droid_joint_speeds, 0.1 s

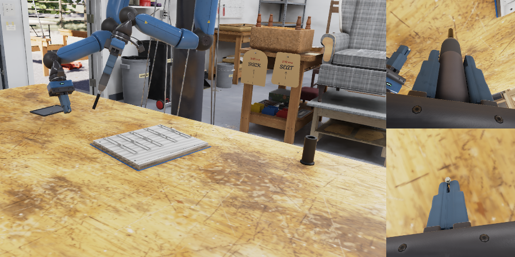R joints 12 10 63 34 -74 83, 493 -179 806, 13 53 -84, 97 -25 0, 2. L joints -34 -4 115 -7 -87 -14, 437 6 987, 40 -12 -91, 69 69 21, 31. Torso joints 810. Base. Camera 1426 1058 1244, -79 -52 -32, -56 83 5

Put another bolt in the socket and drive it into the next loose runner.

[-0.19, 0.08, -0.55, 1.10, 0.41, -1.07, 1.00, -0.20, -0.01, -0.09, -0.12, 0.30, -0.09, 1.00, 0.000, 0.000, 0.000, 0.00]
